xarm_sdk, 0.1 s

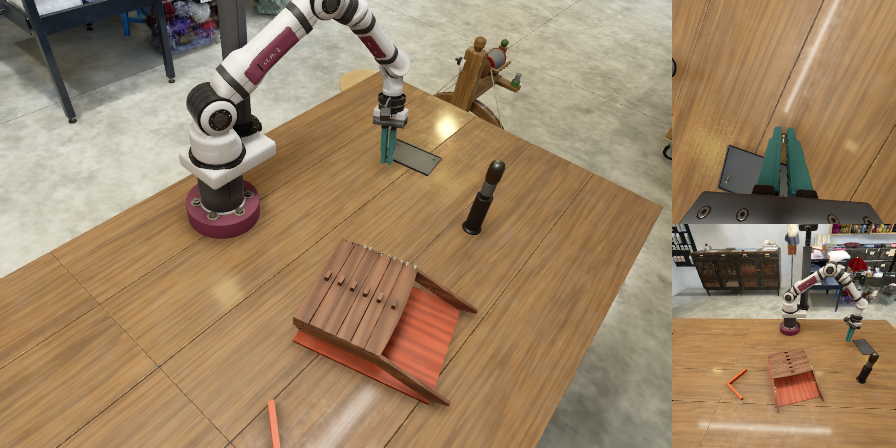R 185 399 55, 19 -12 -97, -93 -33 -14, 6. Camera 682 -484 829, -41 56 -72, 75 65 8
arm.set_servo_cartesian([185.4, 399.2, 55.4, -171.8, -10.1, -71.9])
arm.set_gripper_position(65)

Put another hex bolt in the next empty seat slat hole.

arm.set_servo_cartesian([208.9, 353.2, 67.4, -164.8, -20.4, -64.8])
arm.set_gripper_position(4)
